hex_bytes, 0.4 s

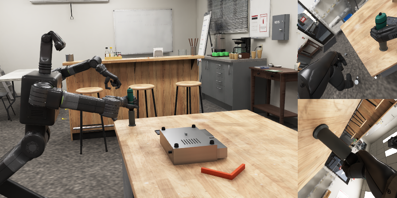R -68 410 1998, 98 8 16, -18 18 97, 0, tips 34 61 104, 20 37 77, 5 37 77, -10 34 75, -21 35 74. L -257 338 2175, 0 100 0, -99 0 -17, 17, tips 17 -24 107, 17 -69 108, 7 -44 74, -10 -40 66, -21 -39 60. Base. Camera 1303, -1 19 98, 100 4 0

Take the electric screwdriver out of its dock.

79B7E4815800800800FFF81A8127F480A8157DF80281D7DB80580F7E87F581C7C4800800800800800800D28800800800800800800800800800800800800800800800800800800
